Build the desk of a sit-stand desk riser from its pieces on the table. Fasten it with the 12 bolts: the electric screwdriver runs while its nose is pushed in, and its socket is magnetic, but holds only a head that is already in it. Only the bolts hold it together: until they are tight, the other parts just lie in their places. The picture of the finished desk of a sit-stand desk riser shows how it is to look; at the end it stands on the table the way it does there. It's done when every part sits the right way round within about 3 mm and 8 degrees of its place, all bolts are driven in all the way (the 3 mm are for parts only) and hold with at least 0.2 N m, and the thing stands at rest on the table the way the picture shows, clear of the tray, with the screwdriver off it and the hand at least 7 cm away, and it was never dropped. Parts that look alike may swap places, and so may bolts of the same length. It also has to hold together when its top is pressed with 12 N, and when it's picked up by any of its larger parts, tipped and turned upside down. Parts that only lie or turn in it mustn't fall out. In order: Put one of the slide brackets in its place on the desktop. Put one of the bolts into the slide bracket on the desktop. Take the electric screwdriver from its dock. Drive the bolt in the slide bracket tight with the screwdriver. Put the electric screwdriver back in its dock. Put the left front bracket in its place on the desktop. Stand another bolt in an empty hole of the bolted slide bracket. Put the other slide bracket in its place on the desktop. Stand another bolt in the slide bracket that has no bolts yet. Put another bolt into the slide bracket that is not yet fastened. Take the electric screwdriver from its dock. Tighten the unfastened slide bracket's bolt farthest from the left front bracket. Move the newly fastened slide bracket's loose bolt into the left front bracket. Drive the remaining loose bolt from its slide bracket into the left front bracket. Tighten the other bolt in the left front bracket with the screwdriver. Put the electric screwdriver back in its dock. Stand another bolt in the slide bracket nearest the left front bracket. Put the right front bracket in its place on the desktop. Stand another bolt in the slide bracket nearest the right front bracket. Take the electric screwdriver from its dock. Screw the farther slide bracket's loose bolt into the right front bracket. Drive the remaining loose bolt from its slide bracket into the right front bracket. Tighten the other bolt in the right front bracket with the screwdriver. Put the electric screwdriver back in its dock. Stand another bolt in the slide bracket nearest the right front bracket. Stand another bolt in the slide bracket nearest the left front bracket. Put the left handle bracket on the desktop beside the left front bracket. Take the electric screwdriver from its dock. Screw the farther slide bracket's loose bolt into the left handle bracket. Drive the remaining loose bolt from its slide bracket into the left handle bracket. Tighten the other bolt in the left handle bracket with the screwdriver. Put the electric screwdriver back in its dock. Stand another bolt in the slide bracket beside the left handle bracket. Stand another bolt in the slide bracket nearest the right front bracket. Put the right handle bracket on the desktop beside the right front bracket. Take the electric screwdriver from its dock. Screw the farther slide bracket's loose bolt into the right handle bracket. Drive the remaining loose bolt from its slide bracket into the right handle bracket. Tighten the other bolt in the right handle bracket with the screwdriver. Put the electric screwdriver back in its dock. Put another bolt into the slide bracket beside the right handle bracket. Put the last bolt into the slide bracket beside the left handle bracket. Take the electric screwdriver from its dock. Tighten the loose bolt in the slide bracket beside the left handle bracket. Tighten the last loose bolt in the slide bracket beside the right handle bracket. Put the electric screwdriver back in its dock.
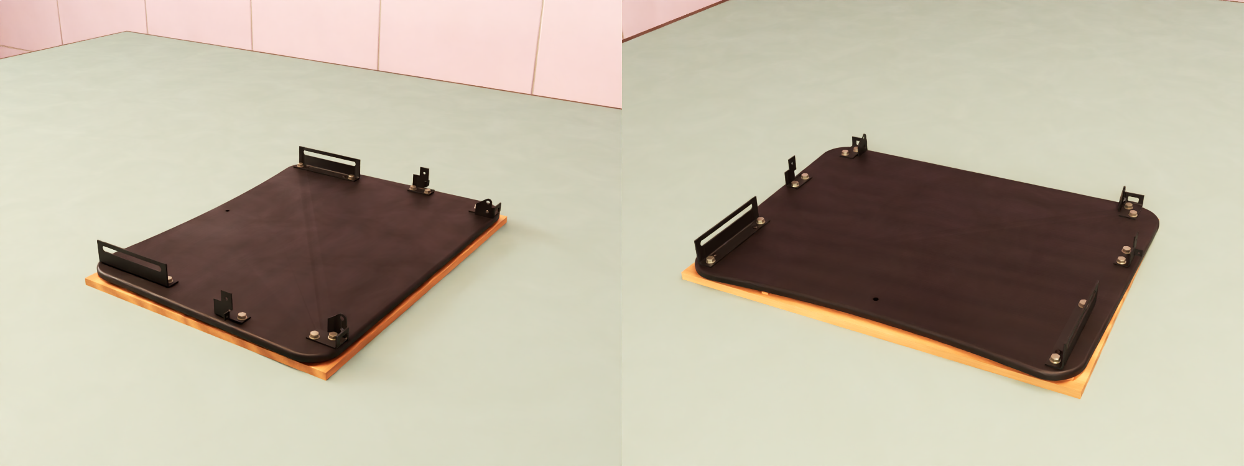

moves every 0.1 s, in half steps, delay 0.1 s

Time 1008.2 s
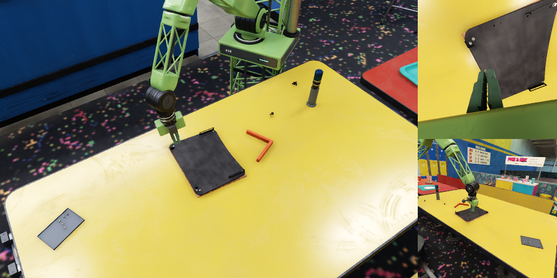C548 R460787501516599496592487537005e483632565

R562522570517494521500
R561526568514492520500
R556528562512492516500
R547526553511492513500
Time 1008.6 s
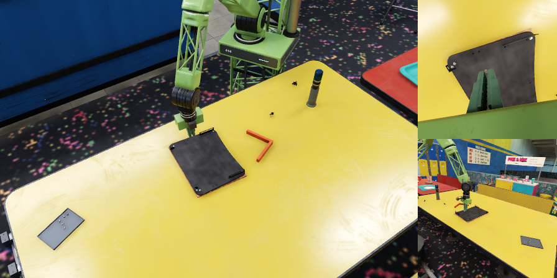C548 R473792516500600508591496541005e495628563

R535524541508494507500
R520522524504496505500
R507518510
R503510505
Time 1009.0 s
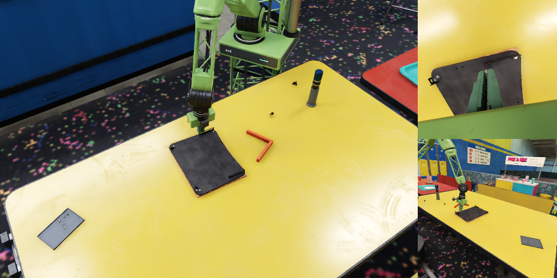C548 R481797524493599514589500545005e501629560

R501502502
hold
hold
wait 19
R500504500
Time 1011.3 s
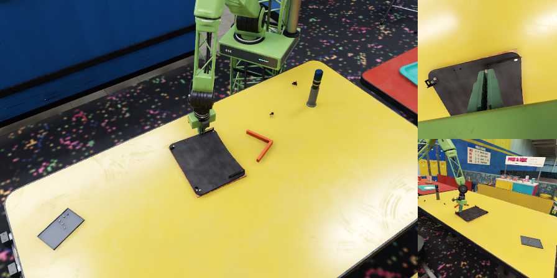C548 R482798525493599514589500545005e501630560

R503508501
R503510501
R502510499
R502510499
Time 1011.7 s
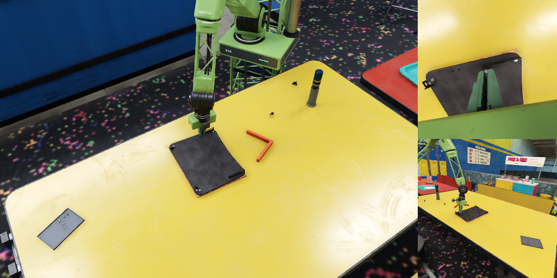C548 R482800525493599514589500545005e501631559

R501512502
R501512502
R500510500
R500510500
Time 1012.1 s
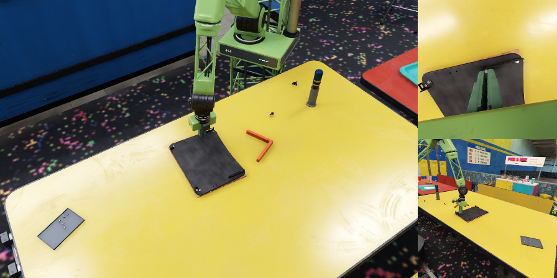C548 R482802525493599514589500545005e501632557

R498510501
hold
R500502500
R500502500
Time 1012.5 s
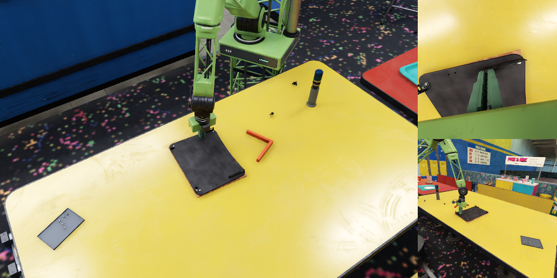C548 R482804525493599514589500545005e500634556

R499502498
hold
R502500499
hold
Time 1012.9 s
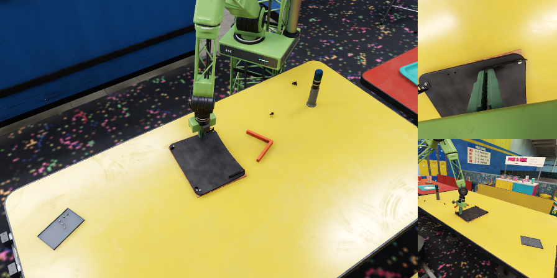C548 R482804525493599514589500545005e500634556

R503502501
hold
hold
hold
R500502500
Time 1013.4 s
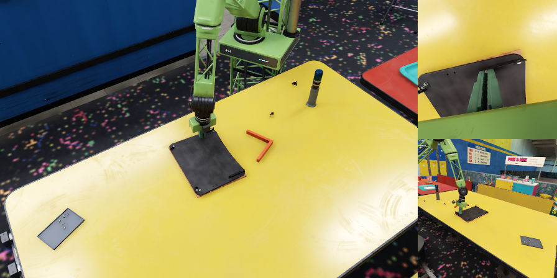C548 R482804525493599514589500545005e500634556

hold
R499502498
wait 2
R502500499
R502502499
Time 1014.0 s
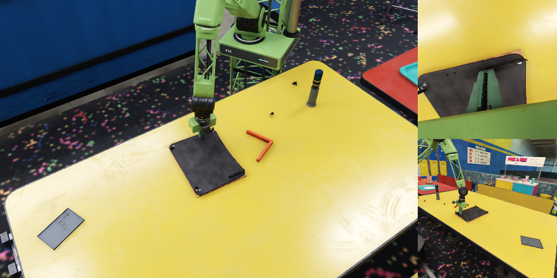C548 R482805525493599514589500545005e500634556

hold
R500502500
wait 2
R499500498
R499502498
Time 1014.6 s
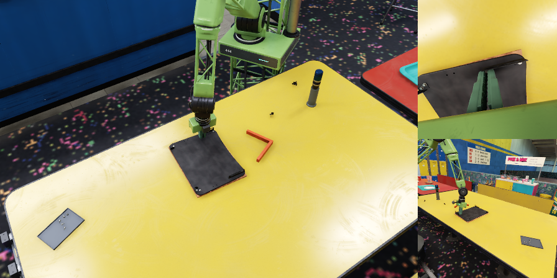C548 R482805525493599514589500545005e500635556

hold
R501502497
R502502499
hold
R501502502
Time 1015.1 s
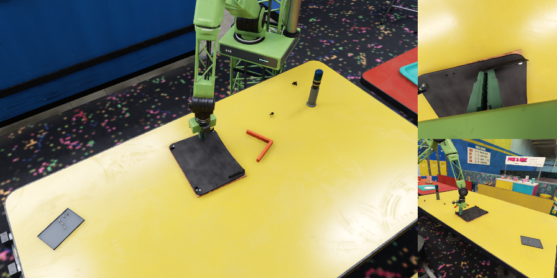C548 R482805525493599514589500545005e500635555

hold
R500504500
hold
R500500500
R500502500
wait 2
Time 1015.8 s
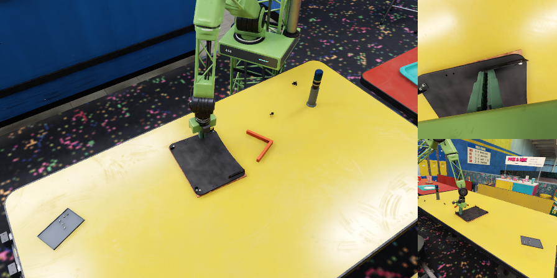C548 R482805525493599514589500545005e500635555

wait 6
R499502503
R500502500
R500500500
hold
hold
hold
R500500500500500500514
R500500500500500500504
hold
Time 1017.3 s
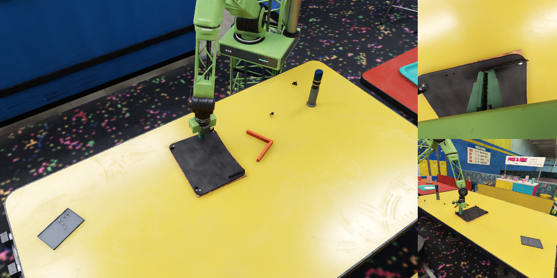C548 R482805525493599514589500545012e500635555

hold
hold
hold
hold
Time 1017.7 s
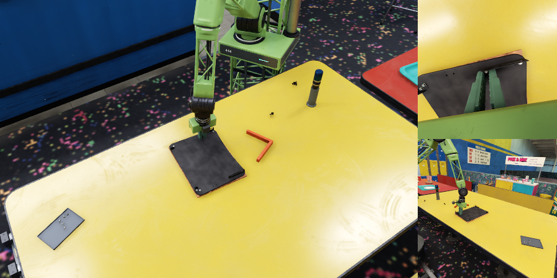C548 R482805525493599514589500545010e500635555

hold
hold
hold
hold
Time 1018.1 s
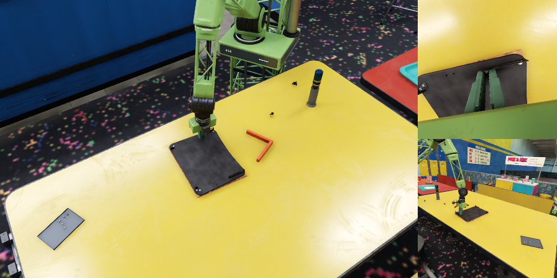C548 R482805525493599514589500545010e500635555

hold
hold
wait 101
R500498500
R502488499
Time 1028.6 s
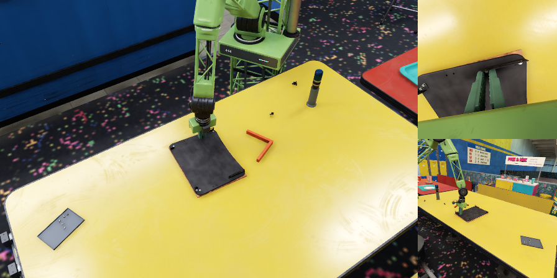C548 R482805525493599514589500545010e500635555

R501474497
R500456500
R499442503
R500434504
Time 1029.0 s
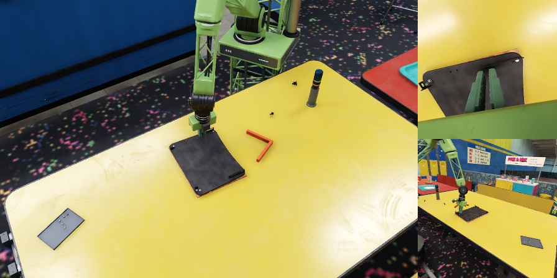C548 R482800525493599514589500545010e501631559

R499434503
R498446501
R499462498
R499480498
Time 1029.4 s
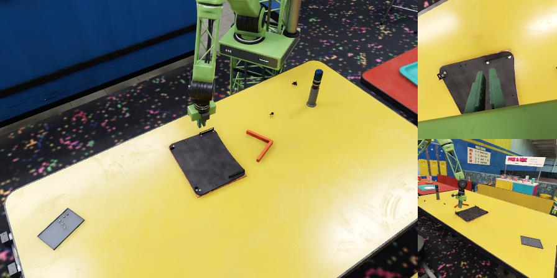C548 R482786525493599514589500545010e504621567

hold
R500500500
hold
hold
hold
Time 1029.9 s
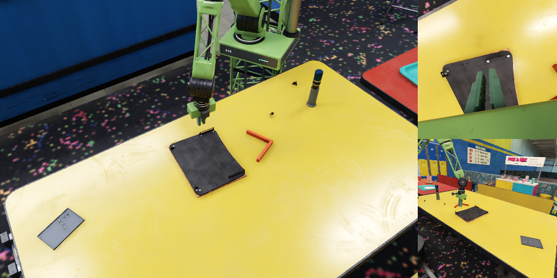C548 R482784525493599514589500545010e505620569

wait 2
B502499500
B511493500
B525485500
B538479500
B544475500
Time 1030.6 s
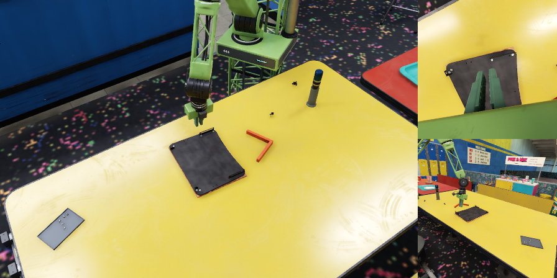C548 R477784522493599514589500545010e500620566

B544475500
B537479500
B525486500
B510495500
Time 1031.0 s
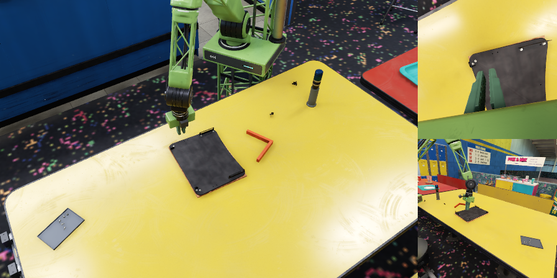C548 R459784511493599514589500545010e482620554

hold
hold
hold
hold
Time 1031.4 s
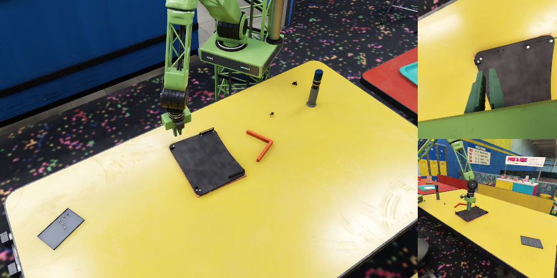C548 R457784510493599514589500545010e480620553

hold
hold
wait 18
R499500498
R491496491496502497500
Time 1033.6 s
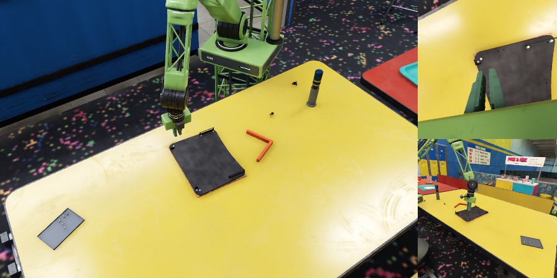C548 R457784509493599514589500545010e480620553

R477490480494506496505
R459484464489512492500
R445482449485516487500
R431482440482518486500
